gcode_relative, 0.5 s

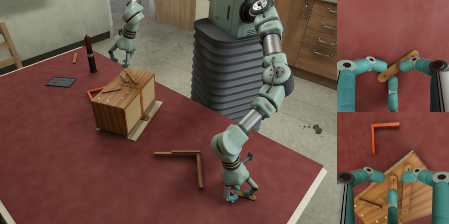R 605 -47 223, 28 -17 -94, -86 40 -33, 34, tips 0 -25 133, 21 13 133, -22 12 132. L 377 669 2, -24 22 -95, -70 64 32, 24, tips 0 21 132, 17 -10 131, -17 -10 131. Base. Camera 830 1128 835, -29 -74 -61, -93 37 -1

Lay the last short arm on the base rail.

T2 G91 G1 X0.0 Y0.0 Z0.0 A0.0 B0.0 C0.0 S2.5
T2 M100 (thumb) 0.0 -1.9 1.0
T2 M100 (index) 1.1 -1.1 1.2
T2 M100 (middle) -0.9 -1.1 1.2
